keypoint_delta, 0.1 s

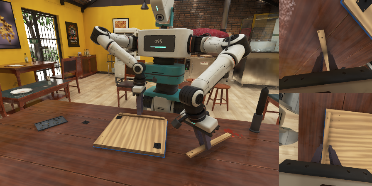R 5 389 830, 2 100 -1, -25 -1 -97, 27. L 271 393 530, 40 89 23, -51 1 86, 19. Base. Camera 440, 0 31 95, 100 -1 0

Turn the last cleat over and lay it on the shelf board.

R487482498524499494504498487 L500471498509500486490500518 B500500500
